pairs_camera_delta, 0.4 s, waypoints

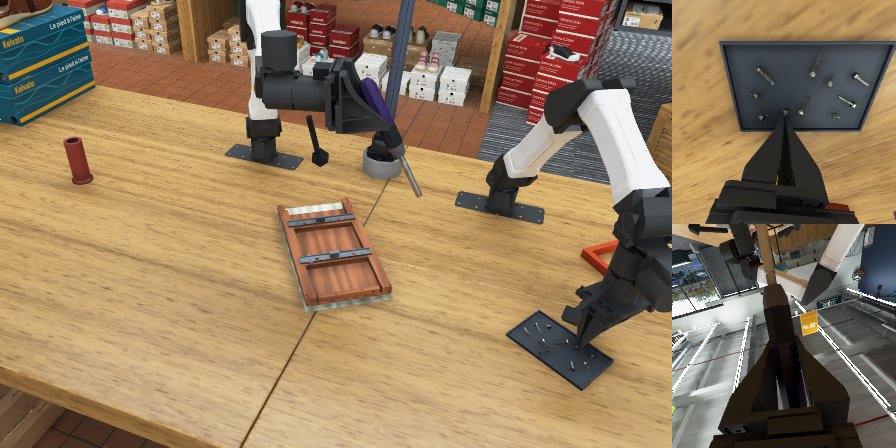R 78 -167 929, 98 9 -16, 18 -59 79, 28. L 415 200 955, -4 81 58, -45 -54 71, 2. Camera 725, 3 -81 -59

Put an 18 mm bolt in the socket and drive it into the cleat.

R: grip=-10 | L: position x=-1 y=-6 z=+0 rotation rx=+0.8 ry=-0.1 rz=+0.3 grip=-2
